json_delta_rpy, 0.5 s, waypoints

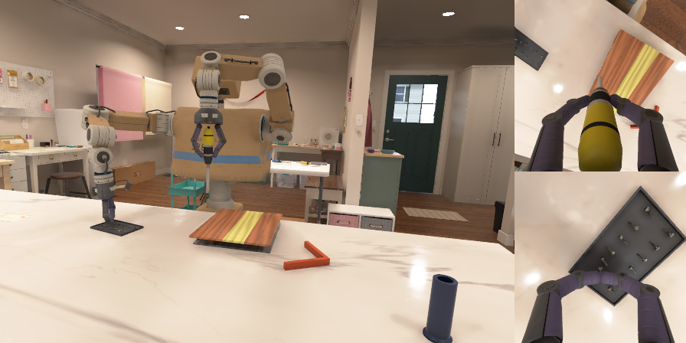R 428 -250 10, -5 10 -99, 89 46 0, 0, tips 0 -7 129, 0 7 130. L 375 92 270, 0 0 -100, -52 86 0, 25, tips 0 21 145, 0 -21 146. Base. Camera 1327 491 378, -96 -23 -16, -24 97 4

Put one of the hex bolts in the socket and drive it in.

{"right": {"position": {"x": -4.9, "y": -7.8, "z": 32.6}, "rotation": {"roll": -0.4, "pitch": -0.1, "yaw": -4.6}, "thumb": {"thumb_x": 0.0, "thumb_y": 2.0, "thumb_z": -1.1}, "index": {"index_x": 0.0, "index_y": -3.8, "index_z": -2.6}}, "left": {"position": {"x": 4.0, "y": -7.5, "z": -1.1}, "rotation": {"roll": 0.1, "pitch": 0.2, "yaw": -12.5}, "grip": 0.08, "thumb": {"thumb_x": 0.0, "thumb_y": -22.6, "thumb_z": -10.0}, "index": {"index_x": 0.0, "index_y": 32.9, "index_z": -16.0}}}
